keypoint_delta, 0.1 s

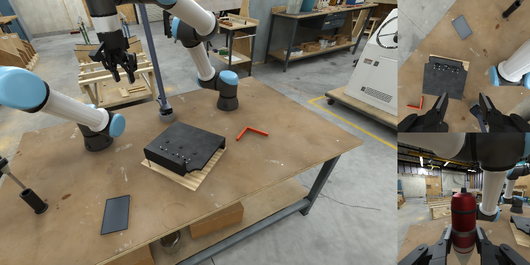R -685 448 433, 10 0 99, 99 0 -10, 37. L -277 267 662, 1 100 1, -93 0 36, 55. Camera 724, -3 63 78, 100 5 0

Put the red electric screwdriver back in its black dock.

R500510500536500496464500504 L500500500500500500500500500
